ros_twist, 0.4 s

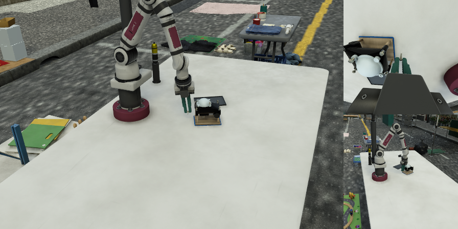R 275 30 815, 1 23 -97, -94 -33 -9, 8. Camera 815 -1242 1535, -39 79 -47, 91 42 -4

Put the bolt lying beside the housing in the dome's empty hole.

twist: {linear: {x: -0.019, y: -0.023, z: 0.121}, angular: {x: -0.02, y: 0.15, z: 0.35}}
gripper: {position: 0.000}
